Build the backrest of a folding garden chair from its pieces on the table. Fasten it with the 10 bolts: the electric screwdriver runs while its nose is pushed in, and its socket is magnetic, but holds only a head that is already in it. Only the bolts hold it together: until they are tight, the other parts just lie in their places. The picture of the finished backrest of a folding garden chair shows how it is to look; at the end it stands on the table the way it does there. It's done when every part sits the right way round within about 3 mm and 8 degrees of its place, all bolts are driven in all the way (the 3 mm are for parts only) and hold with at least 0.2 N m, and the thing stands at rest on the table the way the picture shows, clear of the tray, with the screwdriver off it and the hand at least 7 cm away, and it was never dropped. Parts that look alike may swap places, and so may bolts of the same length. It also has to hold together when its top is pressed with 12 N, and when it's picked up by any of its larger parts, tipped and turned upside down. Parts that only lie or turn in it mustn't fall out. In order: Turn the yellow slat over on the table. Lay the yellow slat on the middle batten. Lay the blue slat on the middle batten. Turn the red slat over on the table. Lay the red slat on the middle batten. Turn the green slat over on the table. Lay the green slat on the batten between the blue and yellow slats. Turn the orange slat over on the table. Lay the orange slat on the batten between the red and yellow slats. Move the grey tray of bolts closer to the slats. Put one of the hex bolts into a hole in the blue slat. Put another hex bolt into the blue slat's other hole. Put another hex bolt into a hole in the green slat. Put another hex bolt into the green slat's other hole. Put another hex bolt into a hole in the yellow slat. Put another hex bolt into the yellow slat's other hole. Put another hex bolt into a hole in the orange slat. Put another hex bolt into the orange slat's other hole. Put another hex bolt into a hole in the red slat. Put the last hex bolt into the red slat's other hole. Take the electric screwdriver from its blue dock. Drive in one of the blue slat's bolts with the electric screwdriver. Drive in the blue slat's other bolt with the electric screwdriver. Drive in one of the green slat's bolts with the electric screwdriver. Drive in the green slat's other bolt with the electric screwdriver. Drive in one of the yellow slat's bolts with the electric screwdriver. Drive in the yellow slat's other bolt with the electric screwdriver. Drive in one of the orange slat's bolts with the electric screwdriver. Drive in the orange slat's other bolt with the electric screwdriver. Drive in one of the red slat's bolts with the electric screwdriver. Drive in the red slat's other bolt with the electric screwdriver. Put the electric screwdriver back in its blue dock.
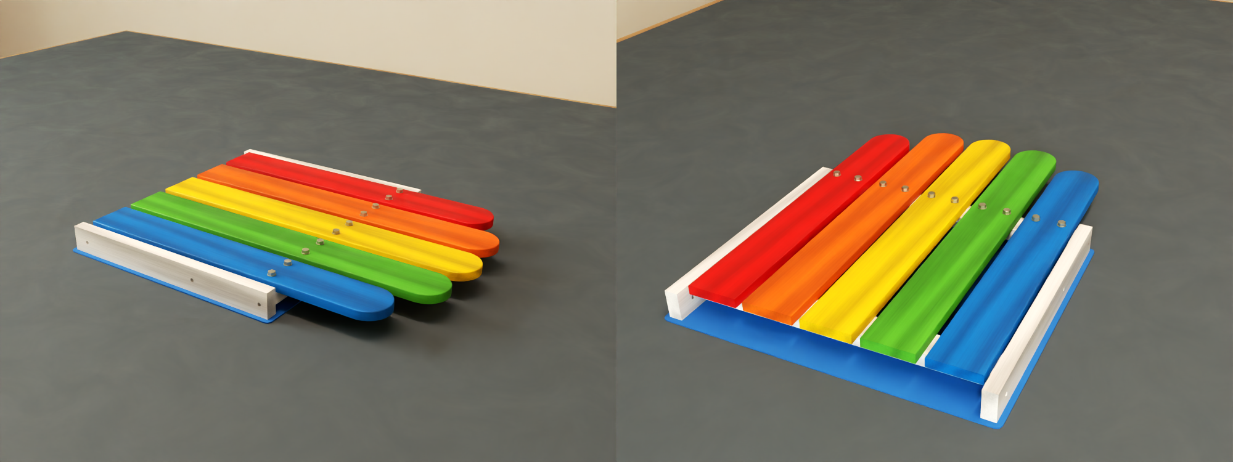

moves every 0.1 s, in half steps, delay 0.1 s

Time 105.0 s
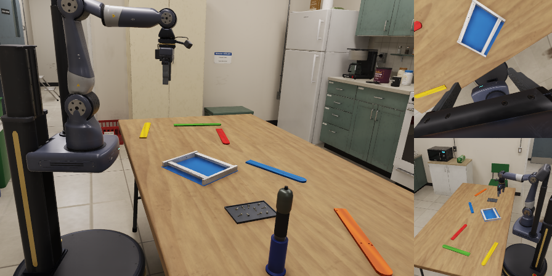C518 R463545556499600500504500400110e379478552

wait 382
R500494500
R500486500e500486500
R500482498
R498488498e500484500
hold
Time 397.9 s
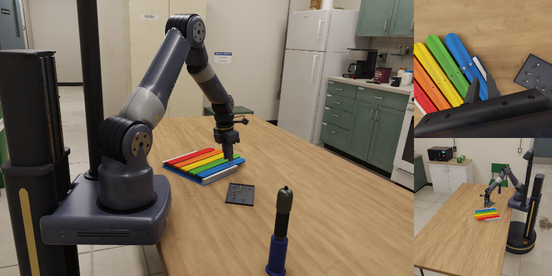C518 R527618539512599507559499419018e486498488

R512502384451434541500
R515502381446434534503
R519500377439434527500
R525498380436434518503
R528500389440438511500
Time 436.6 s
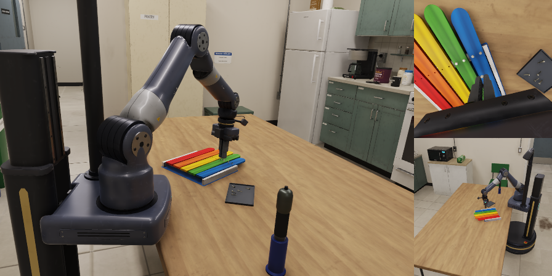C518 R520617547500600497563498422006e487505495

R471488579532546450500
R476494563525536457500
R483506544517524468500
R490518527511516480500
R496524512506508491500
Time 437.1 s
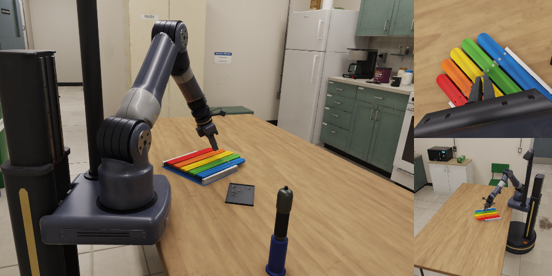C518 R514616565540591513532500405006e472502500

R498524502
R498520498
R500512498
hold
R500500498
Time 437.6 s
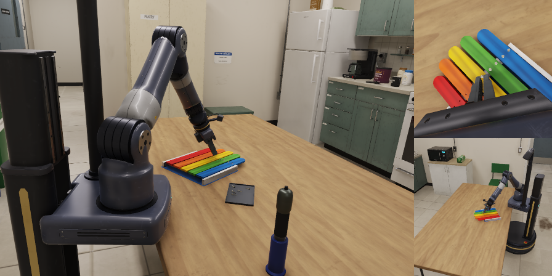C518 R514622566542590514530501405006e471506504

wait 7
R500502498
R498508498
R498512500
R498510500
R500508498
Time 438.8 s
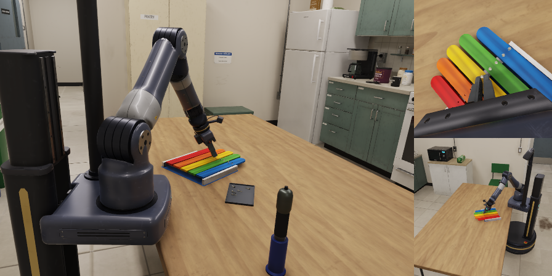C518 R514624566542590514530500405006e471507505

R500506498
R500504498
hold
R498502498
hold
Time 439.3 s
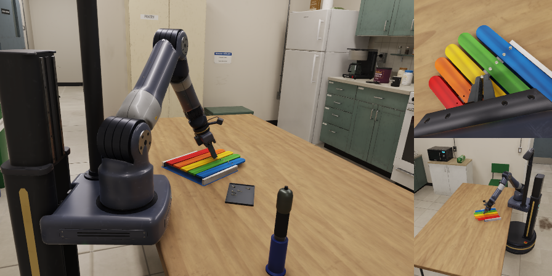C518 R514625566542590514530501405006e472508506

hold
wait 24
R500500498
hold
R500500498500502500514
R498500498500502500504
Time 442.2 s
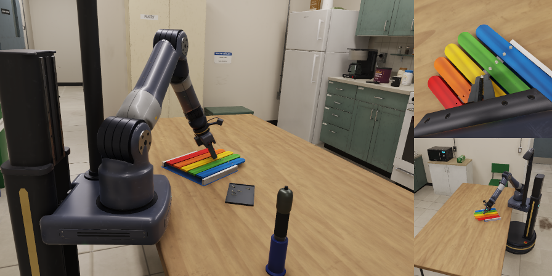C518 R514626566542590514530501405006e472508506

hold
R500498498
R500494498
R500488498
R501478496
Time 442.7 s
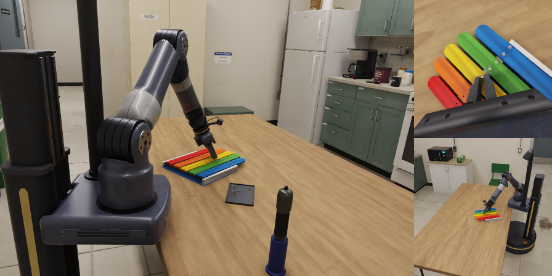C518 R514625566542590513529500404010e472508506

R501468492500502502500
R505466479496512510505
R508472461495524521500
R514480439494538536500
R517494418494552550500
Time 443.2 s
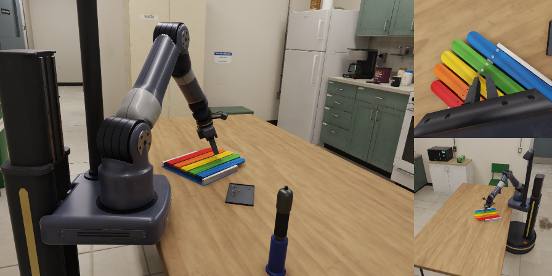C518 R515618560533594506517501401015e473503501

R519502408499562559503
R519504406507566562500
R521502406515566561503
R522502408523568560500
R524500413531568558503
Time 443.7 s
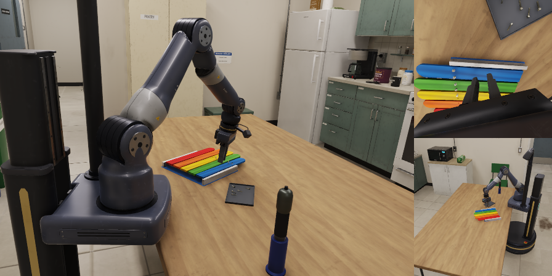C518 R520618535481598509458500409021e490500488

R525498419537564550500
R528498423540562543503
R529500432541558537500
R527506442538550528500
R521518457530538517500
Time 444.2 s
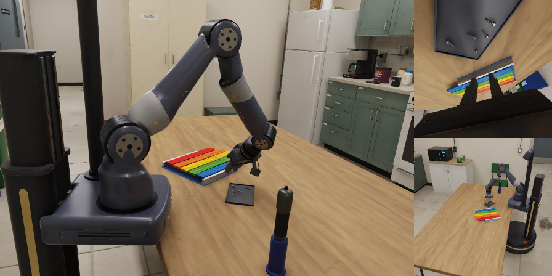C518 R528618515463571559415499448027e509502466

R512528474517522509500
R504534488507510505500
R501528496502502500504
R498520498
R498510498500500500497
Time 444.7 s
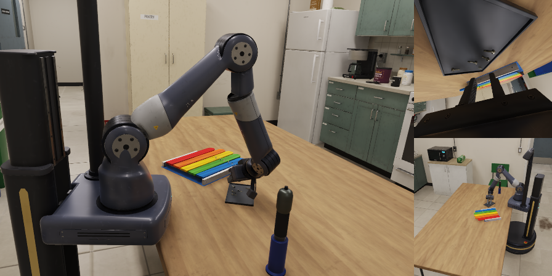C518 R530626510469562572408499461031e519510459

R498504500
hold
hold
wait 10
R498498498500500500492
R498502498
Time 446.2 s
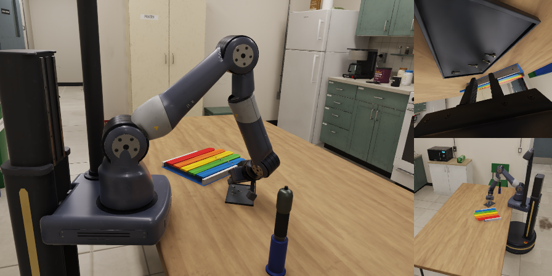C518 R530627510469562572408499461028e520512459

R500506498500498500486
R500508498
R498508498
R498508498
R500508498
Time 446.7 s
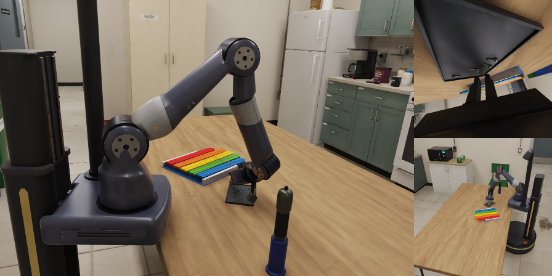C518 R530629510468562572408499460012e521513459

R500508500
R498508500
R498508500
R498508498
R498498498
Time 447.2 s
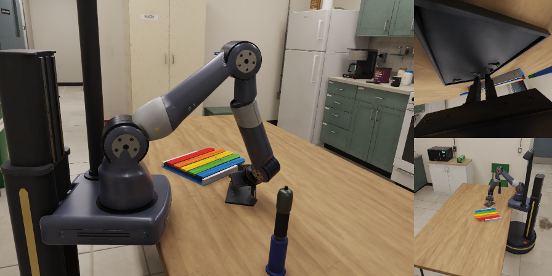C518 R531631510468561572408499460012e522515460

hold
hold
hold
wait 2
R498500500500498500488
hold
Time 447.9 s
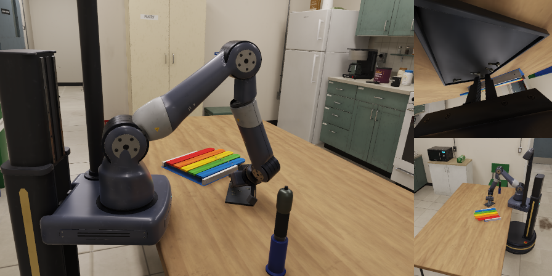C518 R530631510468562572408499460012e522515460

hold
R498500498
R498500498
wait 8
R498494500
R498486500
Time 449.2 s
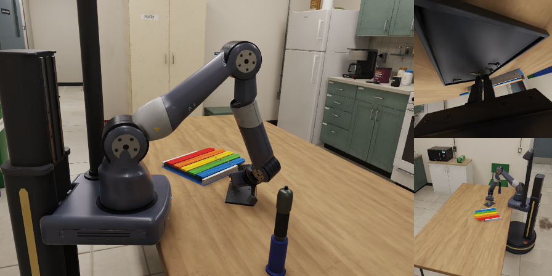C518 R530631510467562572409499459006e522515460

R498474500
R498464502500498498500
R492460511493492495500
R484460524485482492500
R475470543474468484500
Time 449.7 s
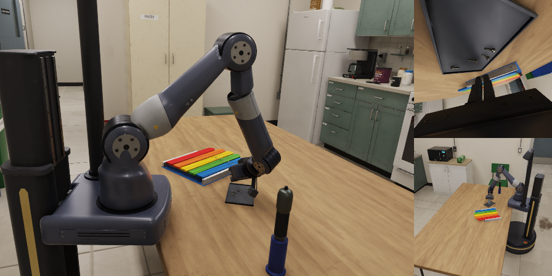C518 R530624511466564569410499457006e517509460

R471482558465456476500
R466488572461448466500
R466490578462442458500
R465492580467440454500
R469492582472440449500
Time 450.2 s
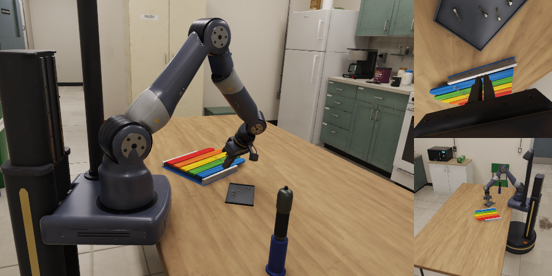C518 R522619527465589529436500423006e500501478

R471490582478440446500
R472486587483438443500
R476486589491440442500
R477484594497440441500
R478488586502446448500
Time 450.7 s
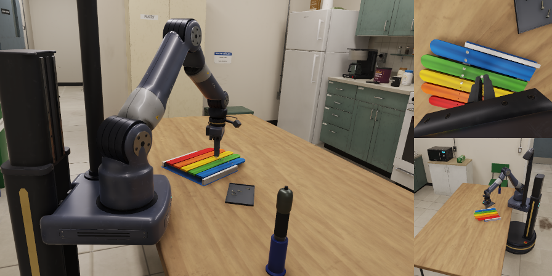C518 R515616551508600501489502401006e480501495

R478494576507452457500
R486508552507466469500
R491518531505478481500
R496524512504490490500
R500526502
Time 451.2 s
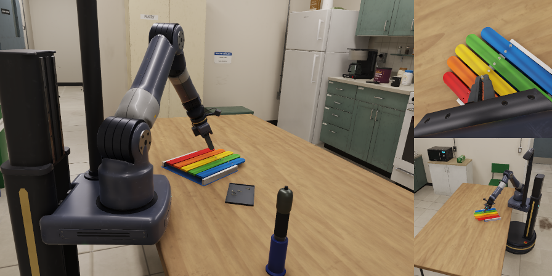C518 R510617569541590514528503404006e469504503

R500518498
R501512496
hold
hold
hold
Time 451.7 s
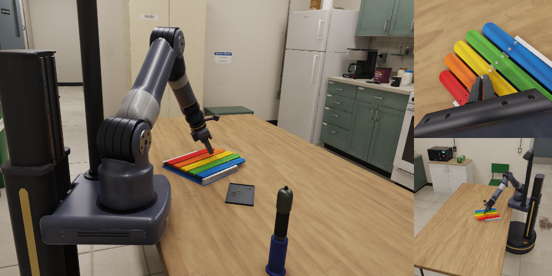C518 R510622570542590515529503404006e469507505

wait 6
R500502498
R500508498
R500512498
R500510498
R500506498
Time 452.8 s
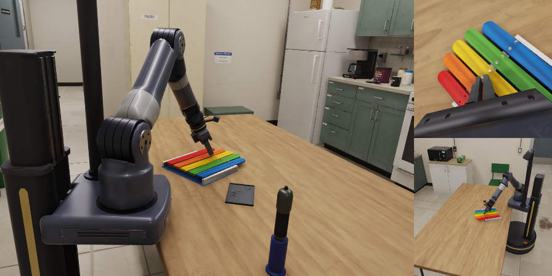C518 R510623570542590515529503404006e469508506

R500504498
R500504498
R500504498
hold
hold
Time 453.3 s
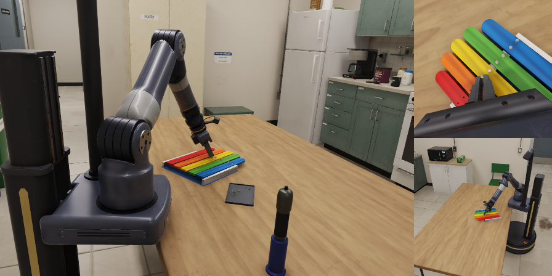C518 R510625570542590515529503404006e470509507

R500500498
hold
hold
hold
hold
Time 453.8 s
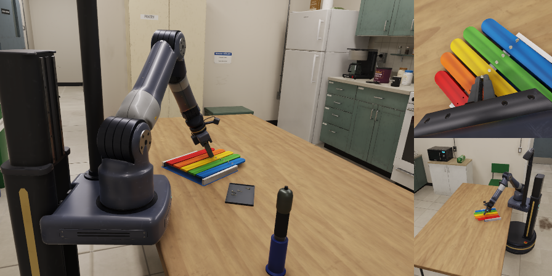C518 R510625570542590515529503404006e470509507

hold
hold
hold
hold
hold
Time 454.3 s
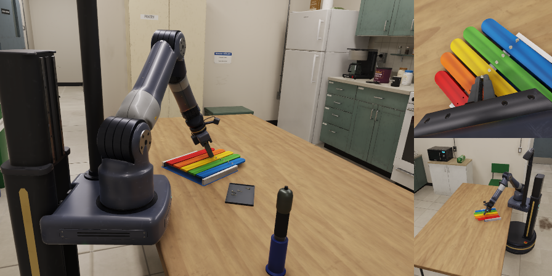C518 R510625570542590515529503404006e470509507

hold
hold
hold
hold
hold
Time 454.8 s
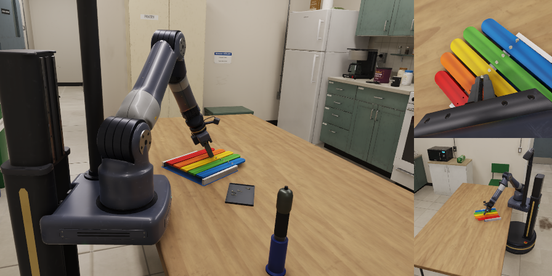C518 R510625570542590515529503404006e470509507

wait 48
R500500498
R500500498500498500514
R500500498500498500504
hold
hold
R498496498
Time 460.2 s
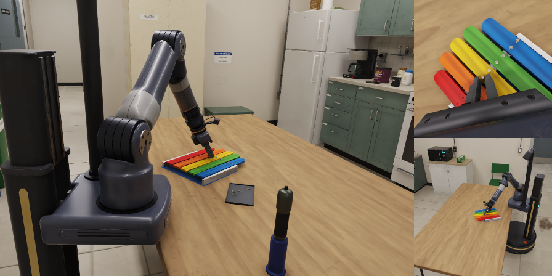C518 R510625570542590516530503405010e470509507

R498490500
R500484498
R503474496500502502500
R504468488499506506505
R513468472496512514500
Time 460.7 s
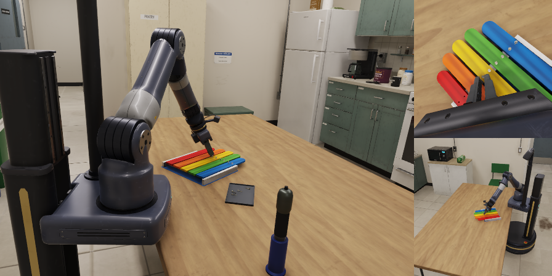C518 R510622569541590515530503404010e470507505

R522476451492520523500
R533488432492528535500
R541498419493536545500
R542502411496540552500
R540504411500540555505
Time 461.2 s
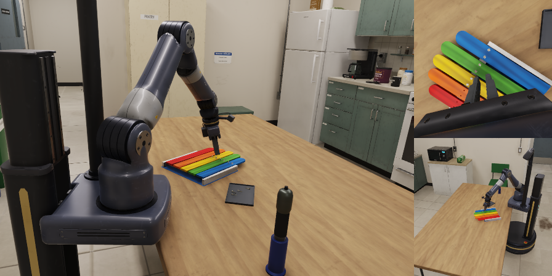C518 R517617555518598504507502400015e479502497

R540504411503540555500
R540502413508540554507
R542500415510538552500
R543498418514538551500
R546498416518540551500
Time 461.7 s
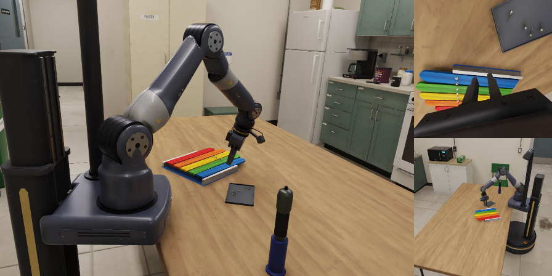C518 R528618532470595511469501405022e500505484

R545498418523540548505
R544500428524536542500
R539504435523532536500
R528514452518522525500
R519524467514516516500
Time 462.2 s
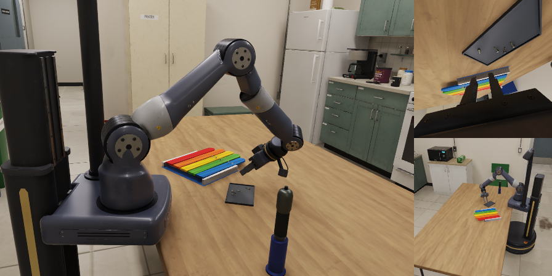C518 R540618511443569544438499422027e520515465

R508530485507508507500
R501532494
R498524498500500500500
R498514498
hold
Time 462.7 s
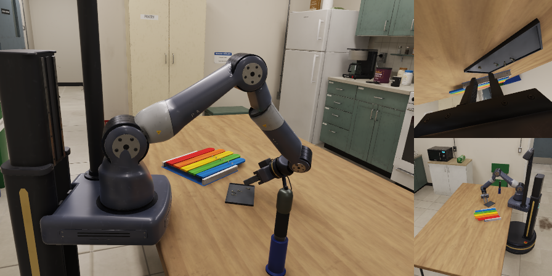C518 R543626507442561553432499427027e527523461

hold
hold
hold
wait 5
R500500500500500500493
R498502500500502500500
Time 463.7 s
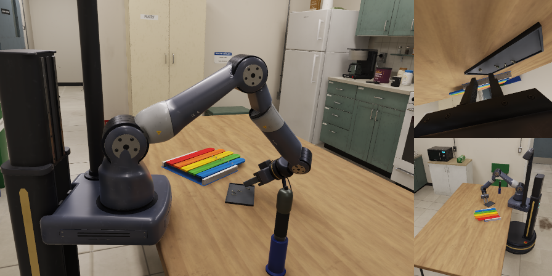C518 R543627507442562553432499427027e527524461

R498506498500502500485
R498508498500504500500
R498508498
R498508498
R498510498
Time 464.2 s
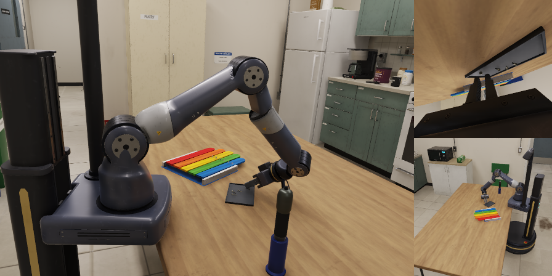C518 R543629507443561554430499428012e528525461

R498510498
R498508498
R498508500
R498498498
R498498498
hold
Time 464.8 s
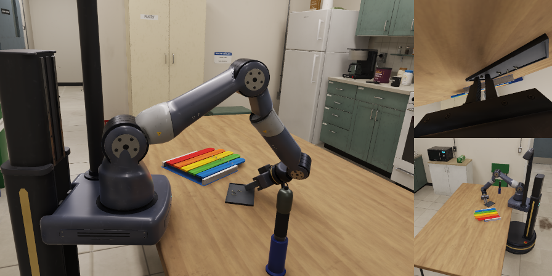C518 R543631507443561555430499428012e529526461

hold
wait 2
R498498500500500500488
hold
R498500500
hold
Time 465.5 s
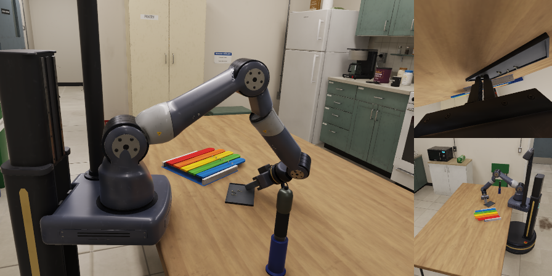C518 R543631507443561554430499428006e529526461

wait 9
R498498498
R498492498
R498480500
R498466500500500498500
R493460505499498496500
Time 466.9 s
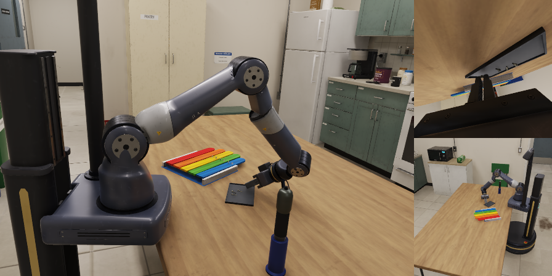C518 R543628507443562554430499428006e528525461

R485460516493492491500
R475466532486482486500
R464476549479474477500
R454486562477468468500
R448492571476464460500
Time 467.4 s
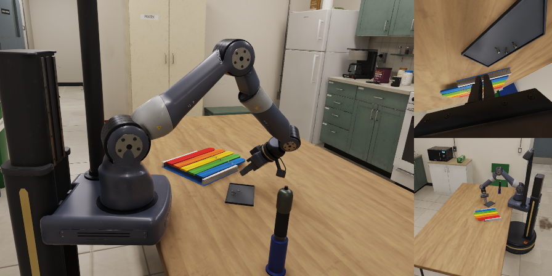C518 R537620516446576537442499419006e518514468

R450494575477462456500
R451492577481462454500
R453490578485462453500
R453488578487462453500
R453488582491462452500
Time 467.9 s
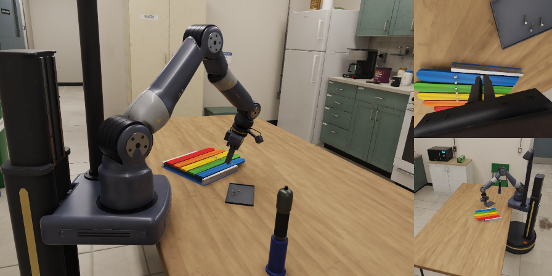C518 R524618537476597505475499403006e497505486

R454488584496462451500
R454486586500460449500
R454486588502460450500
R454488584505464454500
R460494577507468459500
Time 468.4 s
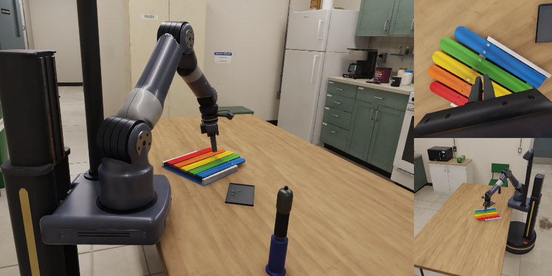C518 R512615561522598502512499401006e476503499

R468502560507474467500
R477514541508482477500
R488522522506488489500
R497526508
R500524500500500498500
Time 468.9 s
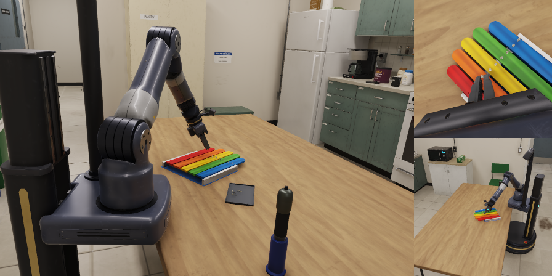C518 R506618574542590513530500405006e466507506

R500518498
R498510498
hold
hold
hold
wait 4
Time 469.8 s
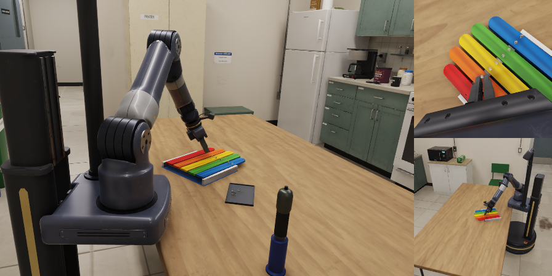C518 R505622574543589513529500404006e466509508

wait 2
R501504496
R503510496
R503510496
R500508498
R498506500
R498504500
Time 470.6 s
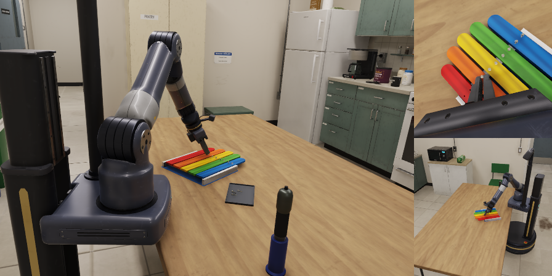C518 R506624573543589513529499404006e467510509

R500502498
R500504498
hold
hold
hold
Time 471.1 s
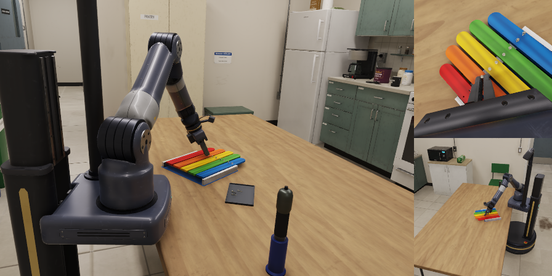C518 R506625574543589513529500404006e467511509

hold
hold
hold
hold
hold
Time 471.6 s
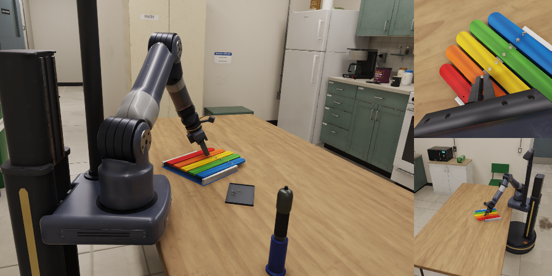C518 R506625574543589513529500404006e467511509

hold
hold
hold
hold
hold
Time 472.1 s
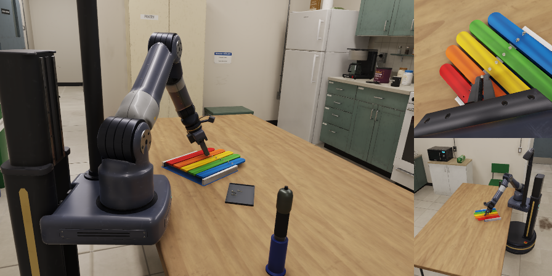C518 R506625574543589513529500404006e467511509

hold
hold
hold
hold
hold
